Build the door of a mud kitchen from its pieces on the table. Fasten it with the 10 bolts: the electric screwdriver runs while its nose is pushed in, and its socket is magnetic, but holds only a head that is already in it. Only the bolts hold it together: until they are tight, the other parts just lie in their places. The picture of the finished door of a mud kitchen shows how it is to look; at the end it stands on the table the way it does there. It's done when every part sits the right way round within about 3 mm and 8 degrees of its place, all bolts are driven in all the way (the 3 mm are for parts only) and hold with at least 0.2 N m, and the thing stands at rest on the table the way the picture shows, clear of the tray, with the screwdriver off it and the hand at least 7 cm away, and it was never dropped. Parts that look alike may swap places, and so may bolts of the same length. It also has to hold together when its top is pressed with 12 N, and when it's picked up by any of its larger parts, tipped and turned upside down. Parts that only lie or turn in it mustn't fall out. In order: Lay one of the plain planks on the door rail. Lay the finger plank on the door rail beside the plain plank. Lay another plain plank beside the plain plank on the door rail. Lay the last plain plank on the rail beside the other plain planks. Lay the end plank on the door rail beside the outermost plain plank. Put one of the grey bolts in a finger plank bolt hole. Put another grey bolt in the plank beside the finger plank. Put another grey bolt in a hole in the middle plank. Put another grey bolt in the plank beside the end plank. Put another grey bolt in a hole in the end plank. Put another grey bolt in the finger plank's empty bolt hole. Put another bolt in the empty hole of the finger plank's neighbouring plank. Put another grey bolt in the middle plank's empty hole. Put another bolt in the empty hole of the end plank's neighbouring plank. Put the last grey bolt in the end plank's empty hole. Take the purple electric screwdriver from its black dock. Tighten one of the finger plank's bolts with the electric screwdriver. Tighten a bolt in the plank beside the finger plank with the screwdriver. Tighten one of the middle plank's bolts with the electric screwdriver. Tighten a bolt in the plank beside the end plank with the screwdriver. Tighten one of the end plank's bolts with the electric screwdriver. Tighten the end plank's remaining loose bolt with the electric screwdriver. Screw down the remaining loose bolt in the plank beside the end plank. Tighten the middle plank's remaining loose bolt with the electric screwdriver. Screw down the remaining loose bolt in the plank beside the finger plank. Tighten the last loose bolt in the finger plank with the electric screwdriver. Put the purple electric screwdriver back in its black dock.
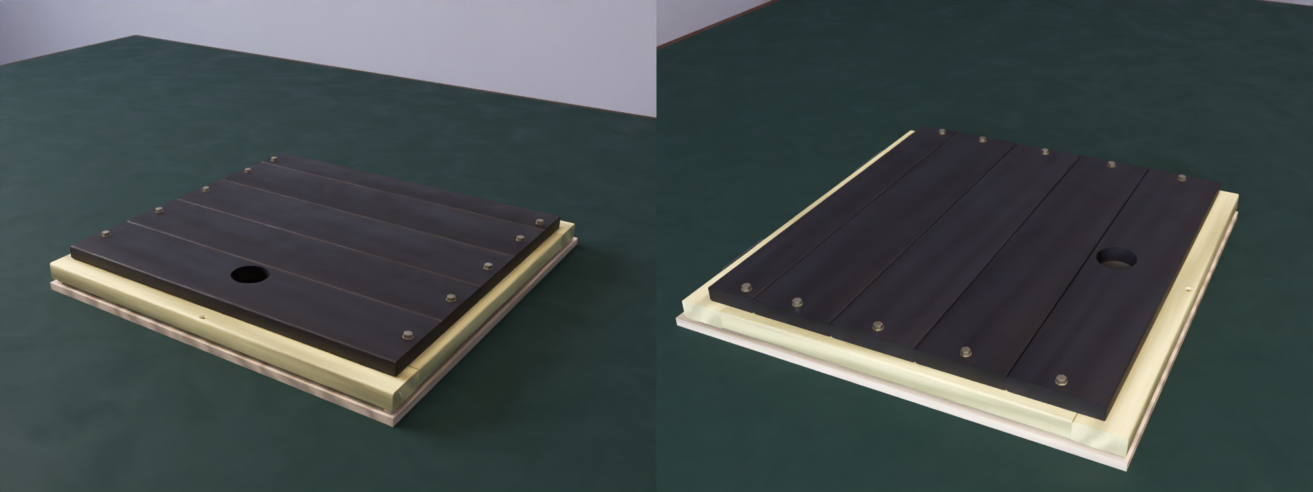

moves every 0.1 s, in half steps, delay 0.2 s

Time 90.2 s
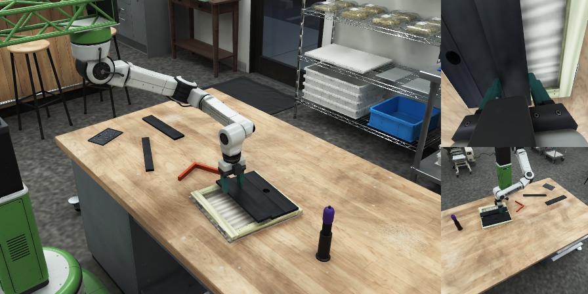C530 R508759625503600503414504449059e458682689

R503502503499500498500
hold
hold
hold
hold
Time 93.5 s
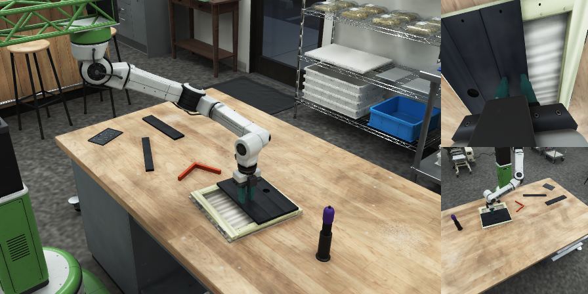C530 R520759606499600501414500449028e467681666

R499508498
hold
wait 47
R498498501
R497478503
R490458514500498500540
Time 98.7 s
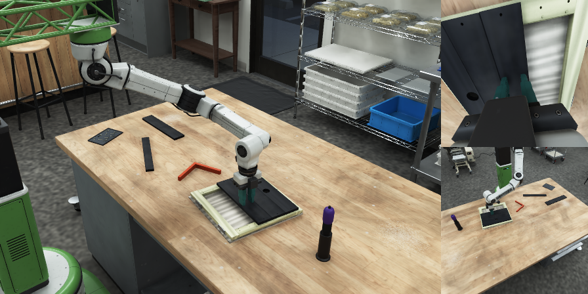C530 R520761605499600500414500449028e467682665

R477450541500498500540e493478562
R461458568500498500540
R451476586500498500540
R443492594501498502540
R441498594501498502538e446504597
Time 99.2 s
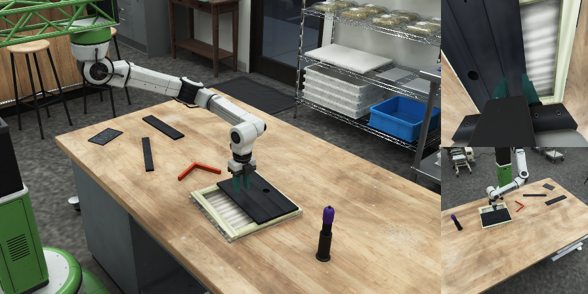C530 R513751618500600500415500448042e463679682

R440500593
R442500592501498502500
R444500591e432496581
R445500593500498500500
R445498593500496500500
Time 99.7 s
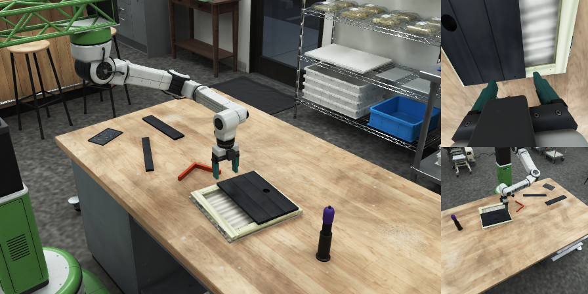C530 R499750640499600501416500446080e450680702

R444498596e419490570
R444498597501498502500
R446496595501498502500
R447496592
R447498592500498500500e412478545
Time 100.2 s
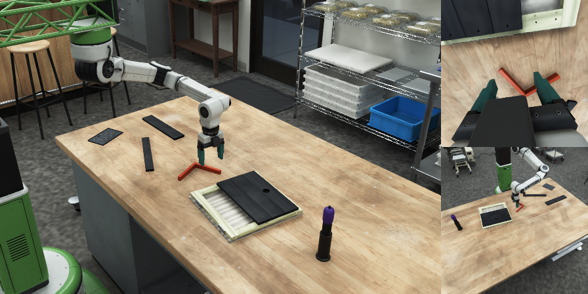C530 R484750665500600500417500445080e429678721

R447500594
R445500593500498500500
R445500593501496502500
R443500594e413476524
R443502594500498500500
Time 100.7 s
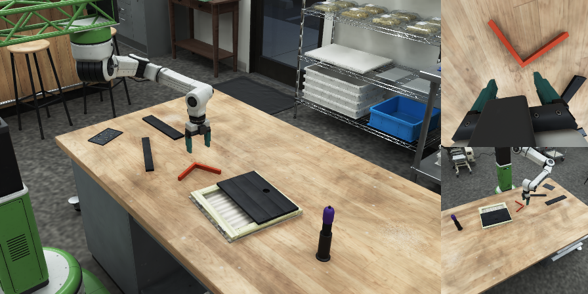C530 R469750693500600500418500443080e400672734

R444504591500498500500
R446506590
R445506593500498500500e427478504
R444504596500496500500
R444504596
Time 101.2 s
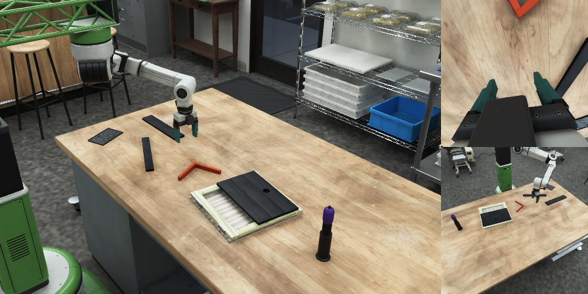C530 R455751715500600500419500441080e382668737

R444506596500498500500
R442504596502498499500
R444502596502498499500e452486492
R445504593500496500500
R447506592
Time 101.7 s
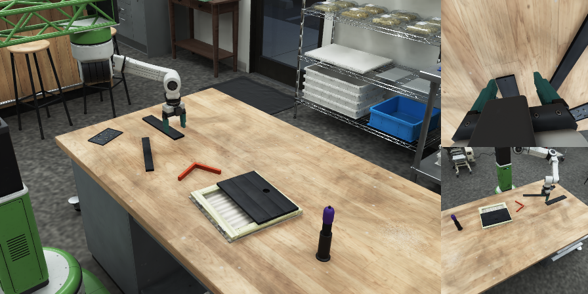C530 R439752743500600500420500439080e362664735

R444504589
R442504590502498499500e476496494
R442508592
R445510593501498502500
R447508588500496500500
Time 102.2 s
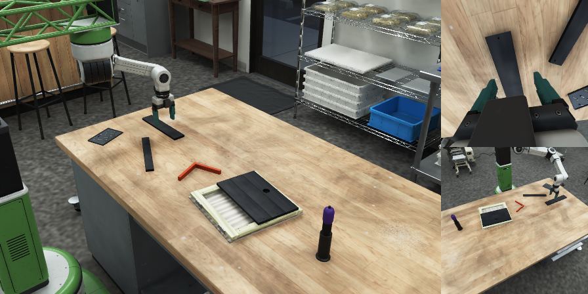C530 R425754765500600500422500438080e356663733

R451504580
R459504567e509504501
R469506550
R481502535
R486500520501498502500
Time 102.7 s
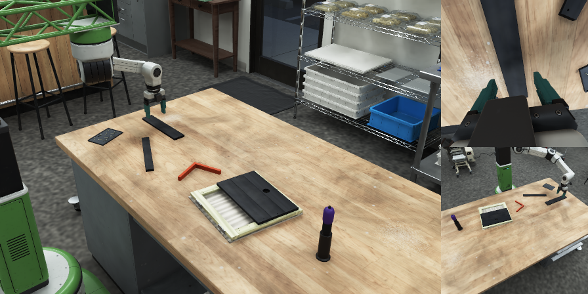C530 R412756786500600500423500436080e357666733

hold
R499500503
hold
hold
hold
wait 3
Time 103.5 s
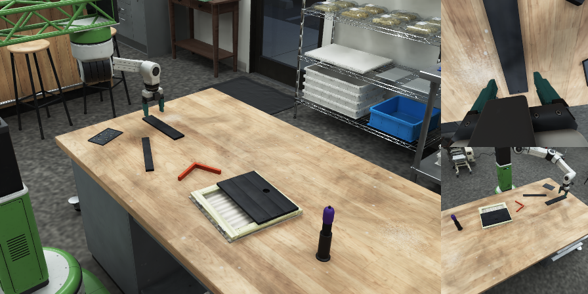C530 R410756789499600500423499436080e358666733

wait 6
R500504500500500500491
R501520497
R503538497501500497500
R502542495
R500536496
R501530497
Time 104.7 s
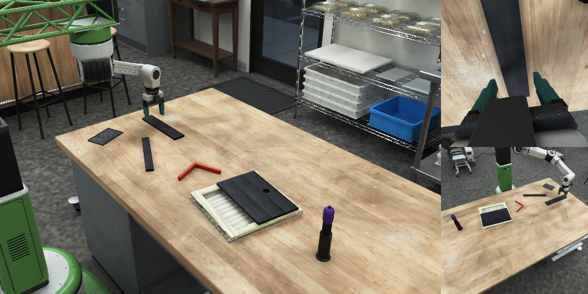C530 R410761789500600500423500436074e359669733

R500522500
R500510500
hold
hold
R499500498
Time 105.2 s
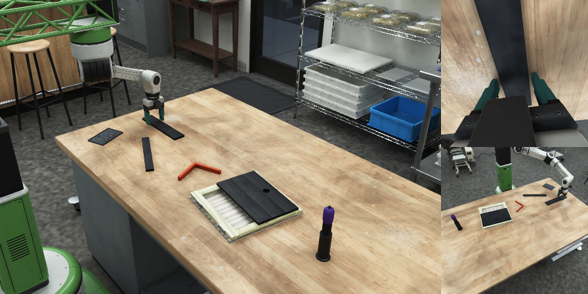C530 R411767788500600501423500436071e361674732

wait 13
R500498500500500500460
R500498500500500500460
R500500500500500500460
R500500500500500500460
R500500500500500500460
R500500500500500500490
R500500500500500500490
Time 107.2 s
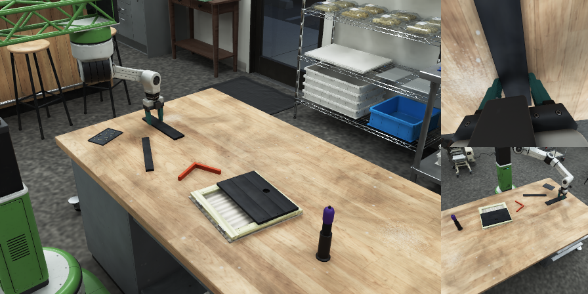C530 R411767788500600501423500436059e361674732

R500500500500500500490
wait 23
R499486498
R501464497e486472507
R509450479
R524450449500502500500
R535462423
R542480412498502501500e483480500
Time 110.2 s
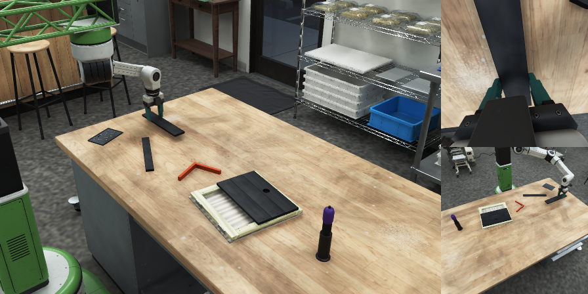C530 R412760785500600501423501436059e358669732

R549492407497504499500
R551494402
R549492401498502501500e506492504
R549490401498502501500
R549490401498504501500
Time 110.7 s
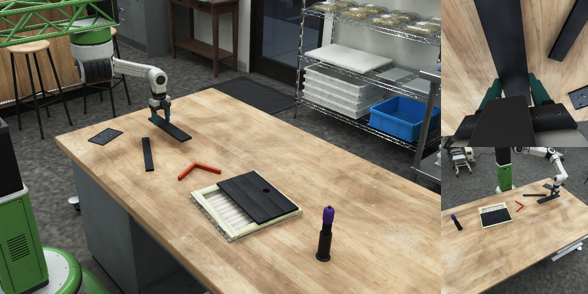C530 R424756761500600501422501438059e353665732

R546492400
R546492400497502499500e531502508
R547490402497504499500
R547490403
R549492401
